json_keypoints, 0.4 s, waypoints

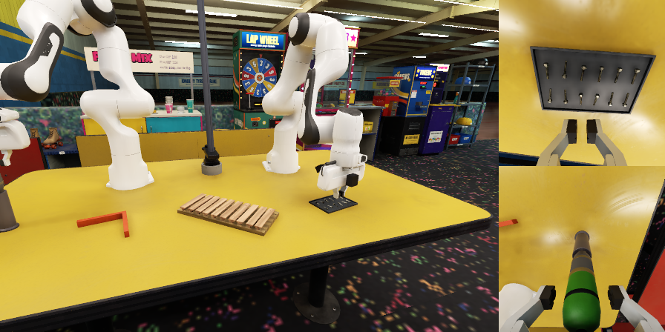R 337 -655 202, 0 1 -100, 0 -100 -1, 62. L 501 363 54, 0 0 -100, -27 96 0, 11. Camera 1155 -175 401, -91 29 -30, 30 95 1
{"right": {"points": [337.4, -655.8, 321.7, 337.0, -614.3, 201.9, 337.2, -696.0, 201.4]}, "left": {"points": [501.4, 362.6, 174.4, 497.3, 377.6, 54.4, 505.6, 347.7, 54.4]}}

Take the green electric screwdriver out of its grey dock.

{"right": {"points": [336.2, -656.4, 319.6, 335.9, -635.0, 199.7, 336.0, -676.7, 199.5]}, "left": {"points": [501.6, 362.5, 174.4, 497.5, 377.4, 54.4, 505.8, 347.5, 54.4]}}
